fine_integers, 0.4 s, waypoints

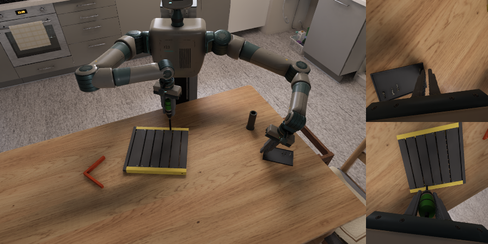R 422 -32 171, 0 0 -100, -34 -94 0, 37. L 554 455 29, -9 -33 -94, -25 -91 34, 9. Base. Camera 1431 92 1114, -70 -4 -71, -4 100 -2
42245,-3215,17121,-30909,5451,18,3666,55437,45512,2873,27685,-3704,-700,944,0,0,0

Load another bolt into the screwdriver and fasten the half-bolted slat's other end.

42251,-3236,16758,-30921,5457,64,2668,55433,45519,2878,27685,-3703,-698,972,2,-2,-4
